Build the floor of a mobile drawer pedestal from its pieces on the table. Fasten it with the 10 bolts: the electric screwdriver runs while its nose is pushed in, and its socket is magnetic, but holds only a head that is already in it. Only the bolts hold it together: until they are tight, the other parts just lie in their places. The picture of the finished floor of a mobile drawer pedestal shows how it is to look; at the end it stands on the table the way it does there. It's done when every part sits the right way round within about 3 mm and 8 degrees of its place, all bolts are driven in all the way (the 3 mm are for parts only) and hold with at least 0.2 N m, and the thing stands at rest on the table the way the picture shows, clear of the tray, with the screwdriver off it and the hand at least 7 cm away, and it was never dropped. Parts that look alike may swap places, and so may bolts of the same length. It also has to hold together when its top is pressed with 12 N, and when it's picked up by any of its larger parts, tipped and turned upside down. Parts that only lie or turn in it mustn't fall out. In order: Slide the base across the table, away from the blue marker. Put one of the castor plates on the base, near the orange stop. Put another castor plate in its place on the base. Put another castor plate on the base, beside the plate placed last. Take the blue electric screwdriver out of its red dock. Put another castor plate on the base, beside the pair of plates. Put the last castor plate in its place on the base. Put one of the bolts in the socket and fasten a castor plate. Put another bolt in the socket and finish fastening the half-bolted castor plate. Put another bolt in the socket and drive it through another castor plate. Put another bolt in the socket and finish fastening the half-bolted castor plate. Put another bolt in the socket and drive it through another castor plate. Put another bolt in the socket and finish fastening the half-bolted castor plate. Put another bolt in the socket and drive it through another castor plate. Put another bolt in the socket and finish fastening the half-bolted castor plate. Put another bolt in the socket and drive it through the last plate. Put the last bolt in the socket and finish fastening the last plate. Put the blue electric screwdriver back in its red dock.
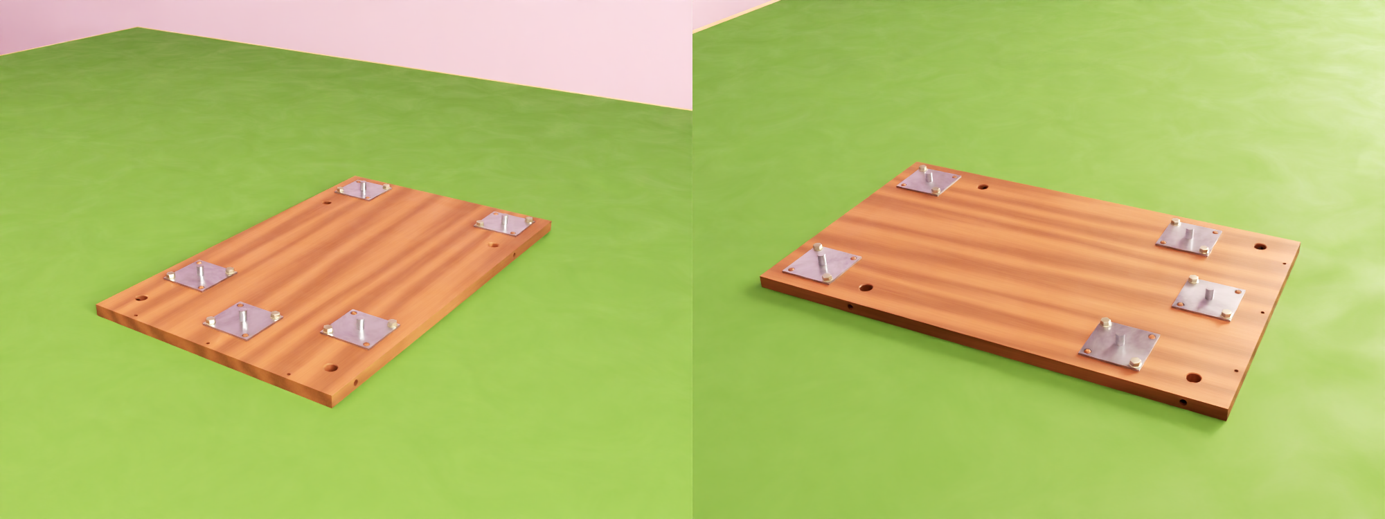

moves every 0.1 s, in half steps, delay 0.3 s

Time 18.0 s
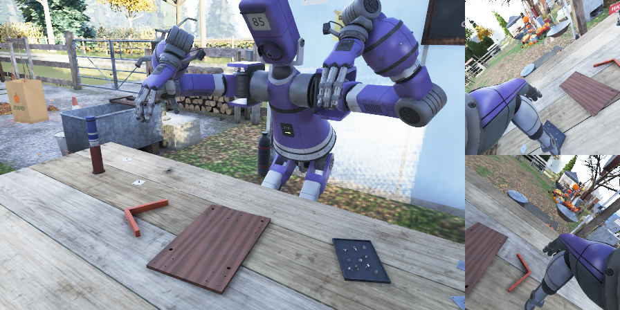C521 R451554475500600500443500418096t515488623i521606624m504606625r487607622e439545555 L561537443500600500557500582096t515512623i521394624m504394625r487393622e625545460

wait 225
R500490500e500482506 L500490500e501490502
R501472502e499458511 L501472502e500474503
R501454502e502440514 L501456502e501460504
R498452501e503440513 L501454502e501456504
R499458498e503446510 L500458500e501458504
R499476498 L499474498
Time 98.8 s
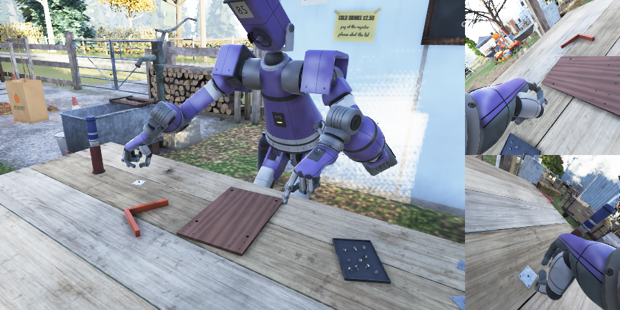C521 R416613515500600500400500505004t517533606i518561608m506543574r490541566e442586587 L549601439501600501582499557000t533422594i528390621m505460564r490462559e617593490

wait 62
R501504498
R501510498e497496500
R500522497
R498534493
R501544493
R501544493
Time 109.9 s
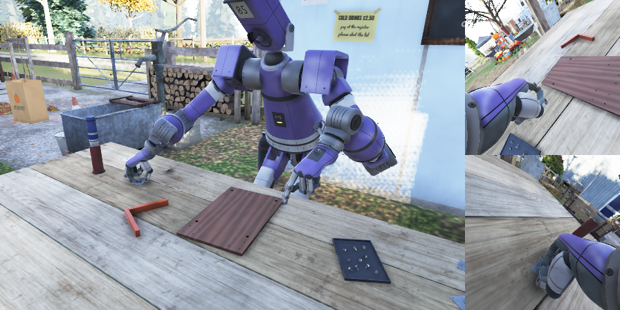C521 R417627514500600500400500506000t518539604i519556606m506543568r490541560e445590587 L549601439501600501582499557000t533422594i528390621m505460564r490462559e617593490

Ri501496498m500501498
Rt500504499r500501499
Rm500501499
hold
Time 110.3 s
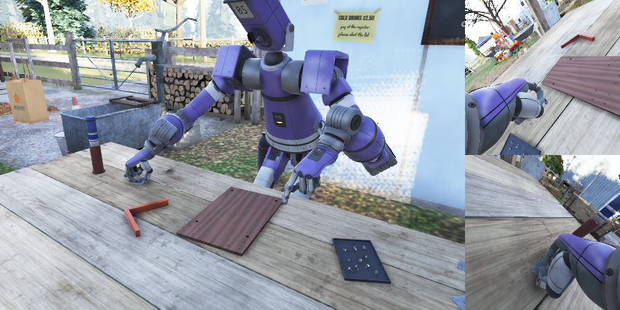C521 R417627514500600500400500506000t518539605i519556607m506544564r490542557e445590587 L549601439501600501582499557000t533422594i528390621m505460564r490462559e617593490

hold
Ri500495498
hold
Ri501495498
Rt501504498
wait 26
R500498500
R500494500
R501486498
R504476495500498500500t501505498
R507468488500494500500
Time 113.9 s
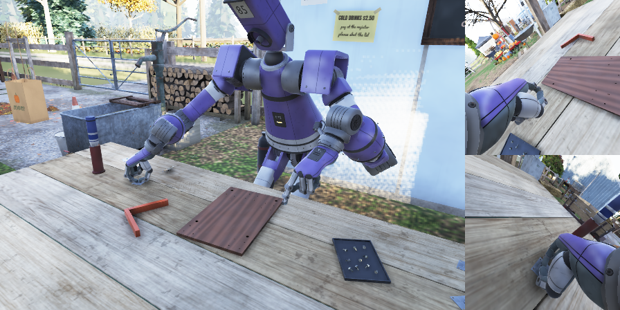C521 R417627514500600500400500506000t518539605i519555607m506545563r490543556e445590587 L549601439501600501582499557000t533422594i528390621m505460564r490462559e617593490

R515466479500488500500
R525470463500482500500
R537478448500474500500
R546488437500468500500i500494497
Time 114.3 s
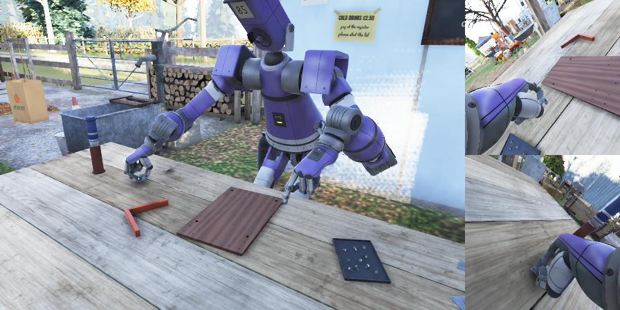C521 R417622513500600500400500504000t518540605i519555607m506545563r490543556e445589586 L549601439501600501582499557000t533422594i528390621m505460564r490462559e617593490

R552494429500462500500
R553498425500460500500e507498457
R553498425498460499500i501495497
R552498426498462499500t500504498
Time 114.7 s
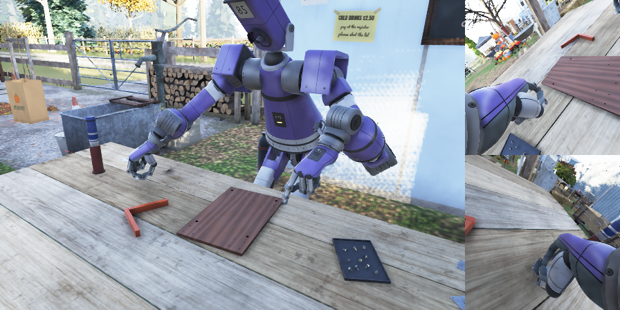C521 R424618503500600500401500487000t518540606i519555607m506545563r490543556e445589579 L549601439501600501582499557000t533422594i528390621m505460564r490462559e617593490

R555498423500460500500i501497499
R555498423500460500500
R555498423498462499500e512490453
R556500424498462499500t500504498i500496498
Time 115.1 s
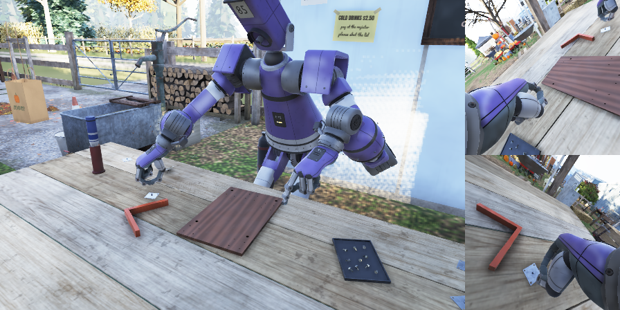C521 R435617487500600500409500459000t519541605i519553606m506545563r490543556e447589570 L549601439501600501582499557000t533422594i528390621m505460564r490462559e617593490

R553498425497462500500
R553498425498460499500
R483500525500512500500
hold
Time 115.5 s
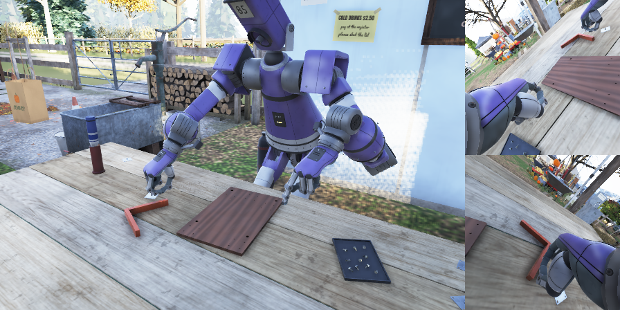C521 R447617471500600501424501435000t518541605i520553607m506545563r490543556e450587559 L549601439501600501582499557000t533422594i528390621m505460564r490462559e617593490

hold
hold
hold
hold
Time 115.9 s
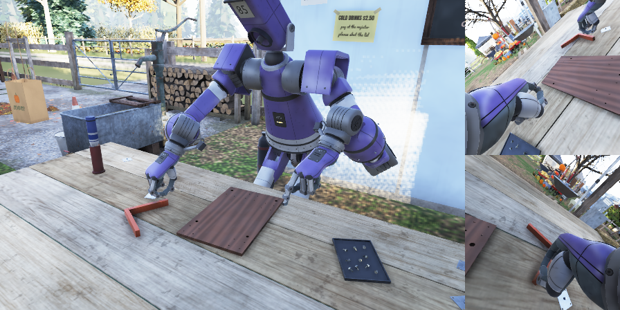C521 R448617470500600501425500434000t518542605i519553606m506545563r490543556e451587558 L549601439501600501582499557000t533422594i528390621m505460564r490462559e617593490

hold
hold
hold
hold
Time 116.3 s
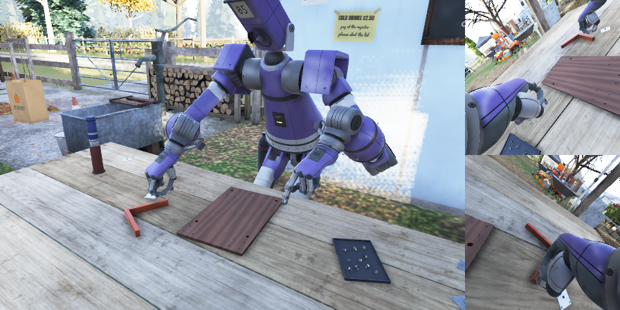C521 R448617470500600501425500434000t518542605i519553606m506545563r490543556e451587558 L549601439501600501582499557000t533422594i528390621m505460564r490462559e617593490

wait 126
R499500502500502500500t500502499i500498499m500500502r500499502
R496498505500506500500t500498500i500502500m500499503r500497506
R491496514500514500500t499494501i499506501m500499509r500499507
R483494525500522500500t499496501i499504501m500499506r500499506
R473492540500536500500t500493501i499506501r500499505e493500512
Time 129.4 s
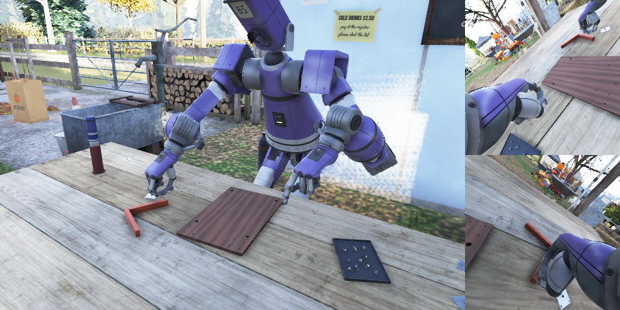C521 R447617470500600501425500434000t518541605i519553607m506545563r490543556e451587558 L549601439501600501582499557000t533422594i528390621m505460564r490462559e617593490

R466490552500548500500m500500502
R461490558500552500500t500496500m500500502
R462490559500552500500m500500502
R467492550503546500500m500500502
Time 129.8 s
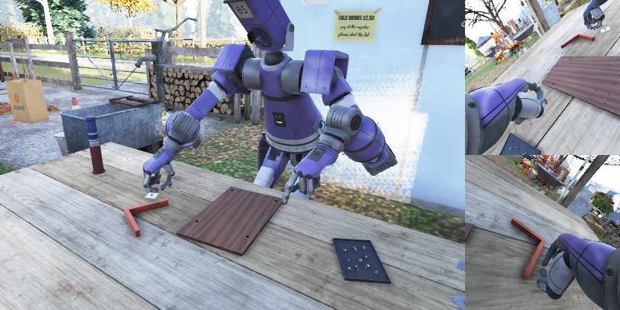C521 R443616477500600500413500451001t518535606i518559608m506544570r490540565e450588560 L549601439501600501582499557000t533422594i528390621m505460564r490462559e617593490

R475494537503536500500m500500502
R485498521502522501500
R491498511502510501500
hold
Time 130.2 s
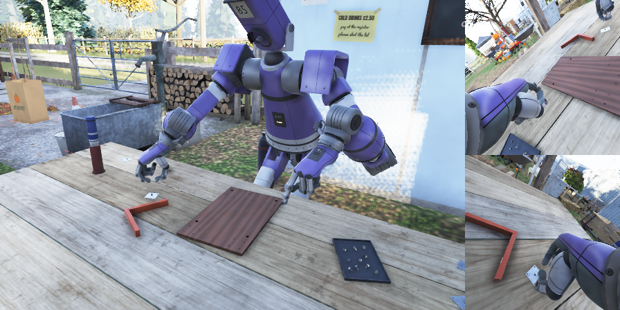C521 R437614487501600500402500481005t518533606i518561608m507544572r490540566e450589563 L549601439501600501582499557000t533422594i528390621m505460564r490462559e617593490

R499500502500502500500
R500500500
R500500500500500500500
hold
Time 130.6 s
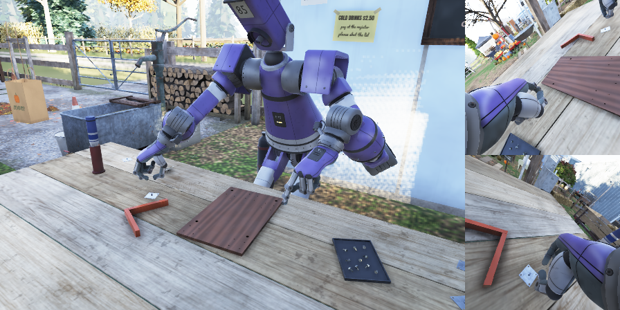C521 R434613490500600501400500491005t518533606i518561608m507544574r490540566e450589563 L549601439501600501582499557000t533422594i528390621m505460564r490462559e617593490

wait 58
R500502500
R500506497
R500514497
R499526494500498500500
R501538493
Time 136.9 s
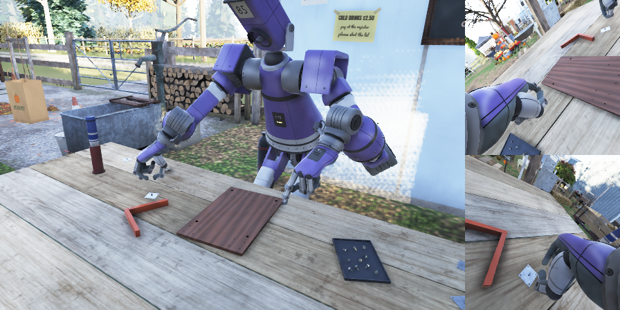C521 R434613490500600500400500491005t518533606i518561608m507544574r490540566e450589563 L549601439501600501582499557000t533422594i528390621m505460564r490462559e617593490

R499544492
R498544493e505506507
R498536496
R498526499
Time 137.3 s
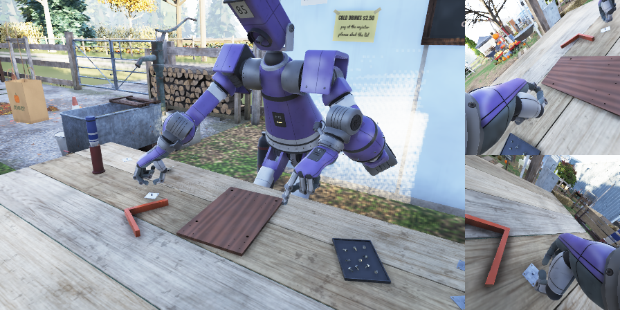C521 R434617489500600501400500491005t518533606i518561608m507544574r490540566e451591563 L549601439501600501582499557000t533422594i528390621m505460564r490462559e617593490

R500516500
R502508501
hold
R500502500
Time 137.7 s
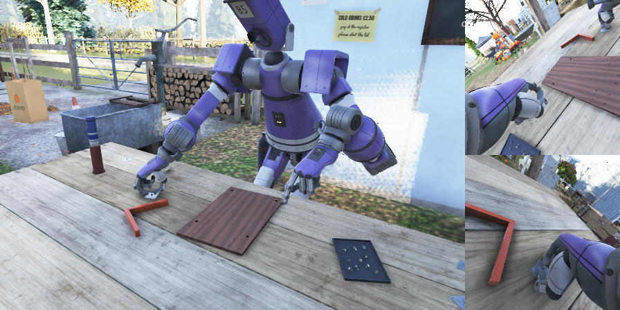C521 R434626488500600501400500490005t518533606i518561608m507544574r490540566e453592564 L549601439501600501582499557000t533422594i528390621m505460564r490462559e617593490

R498500499500498500500
hold
R500500500
hold
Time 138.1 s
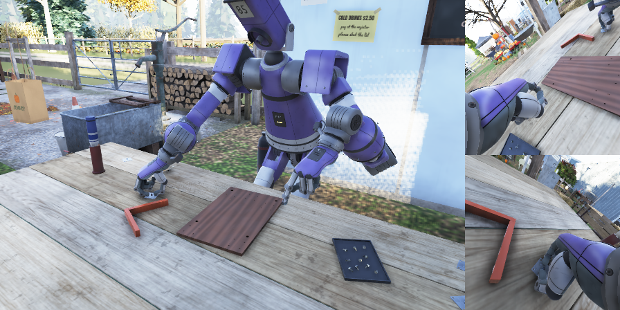C521 R434627488500600500400500490005t518533606i518561608m507544574r490540566e453592565 L549601439501600501582499557000t533422594i528390621m505460564r490462559e617593490

hold
hold
hold
hold
hold
hold
Ri500501500
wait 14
R500502500
R502504501t500501500i500499500
hold
Rt500503499i500497499m500500499r500501499
Rt501505498i501495498m500500497r500500497
Rt501505498i501495498
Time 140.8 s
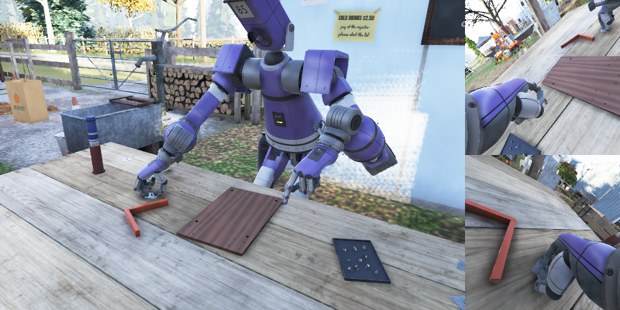C521 R434627488500600500401500490005t518533606i518561607m507544574r490540566e453592565 L549601439501600501582499557000t533422594i528390621m505460564r490462559e617593490

Rm500500497r500500497
Rt500503499m500500497r500500497
Ri500498500m500500497
Rm500500497r500501497
Rt500502500i500497500m500500497r500501497
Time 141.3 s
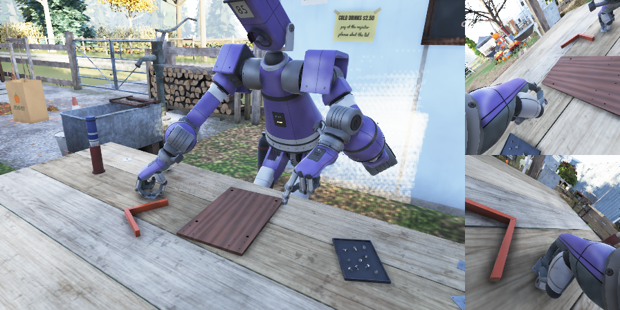C521 R434628488500600500401500490000t518538604i519557605m507544571r490540563e453593565 L549601439501600501582499557000t533422594i528390621m505460564r490462559e617593490

Rt500503499m500500497
Rm500500497r500501497
Rt500504499i501496499m500500497
Rm500501498
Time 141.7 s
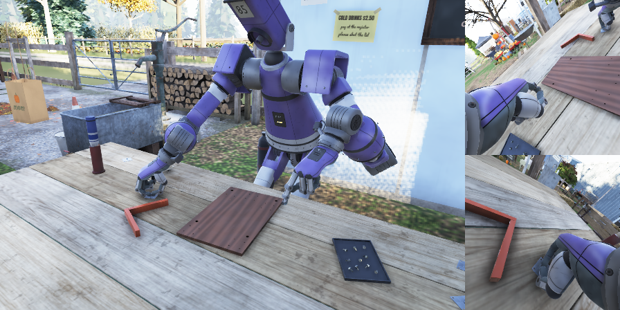C521 R434627488500600500401500490000t518539604i519556606m507544567r490541559e453593565 L549601439501600501582499557000t533422594i528390621m505460564r490462559e617593490

Rr500501499
Rt500504498m500501499
hold
hold
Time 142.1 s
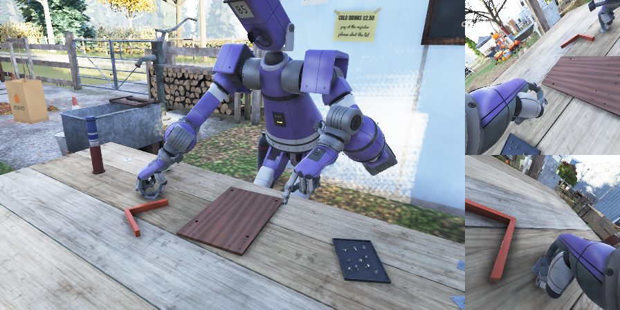C521 R434627488500600500401500490000t518539605i519555607m507544563r490542556e453593565 L549601439501600501582499557000t533422594i528390621m505460564r490462559e617593490

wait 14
Ri500495498
hold
hold
R502502501
hold
hold
hold
hold
hold
hold
hold
hold
R500498500
R502494501
R501484498
R503472497500498500500t501505499i501495497
R509466486500492500500
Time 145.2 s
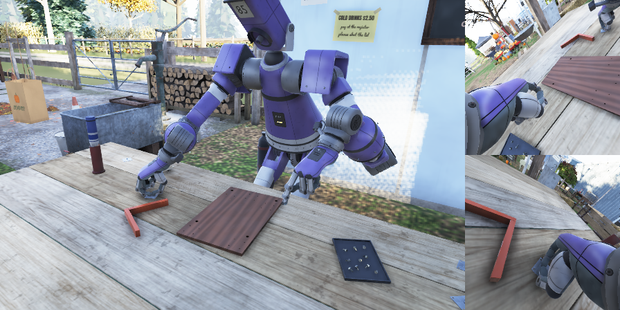C521 R434627488500600500401500490000t518539605i519555607m507545563r490543556e453593565 L549601439501600501582499557000t533422594i528390621m505460564r490462559e617593490

R517466475500484500500
R529470461500474500500
R537478451500466500500
R546486437500458500500
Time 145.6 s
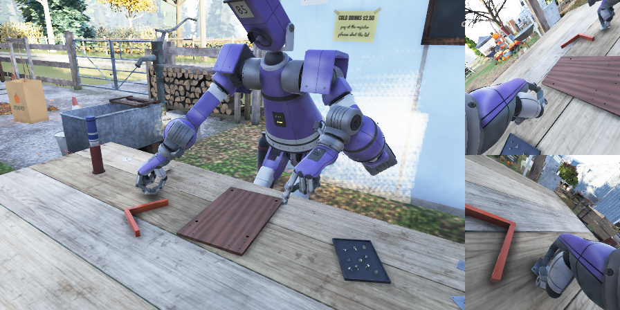C521 R435622487500600500401500487000t518539606i519555607m507545563r490543556e452591564 L549601439501600501582499557000t533422594i528390621m505460564r490462559e617593490

R552494429500452500500e505486465
R553496425498450499500
R555498426498448499500
R555496426498448499500
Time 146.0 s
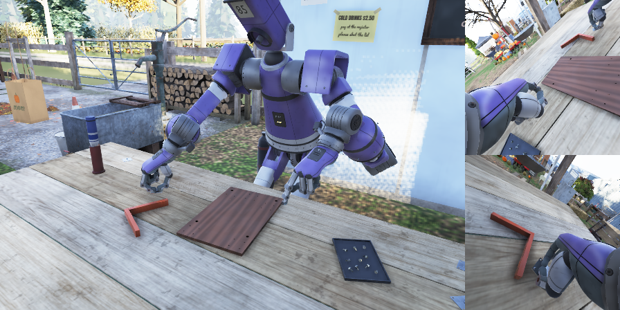C521 R443618477500600501406500465000t518539606i519555607m507545563r490543556e453589558 L549601439501600501582499557000t533422594i528390621m505460564r490462559e617593490

R556496424498448499500
R557496423497448500500
R557498423497448500500e518474455
R554500428498450499500
